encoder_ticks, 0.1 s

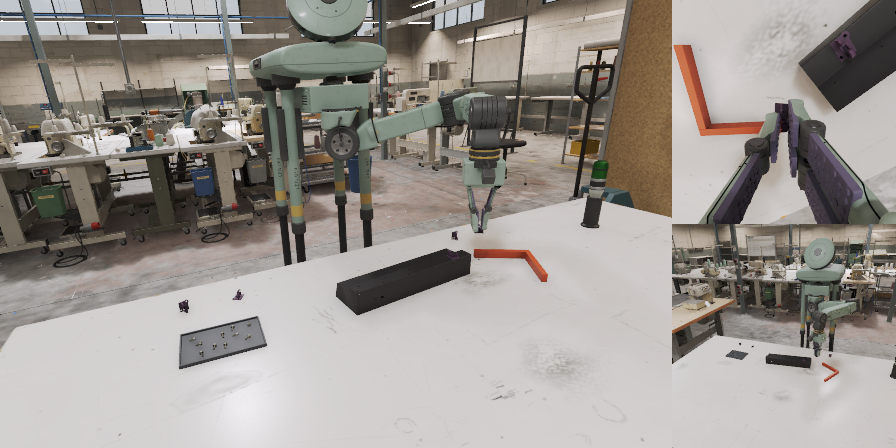R joints -63 104 88 98 76 90 0, 731 117 114, 0 1 -100, -58 -82 -1, 7. Torso joints 602. Base. Camera 1373 -503 429, -87 35 -34, 39 92 -6
1334,3236,3050,3158,2911,3076,2048,7,602,0,0,2048

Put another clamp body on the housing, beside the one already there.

1383,3255,3058,3175,2890,3058,1827,5,602,0,0,2048
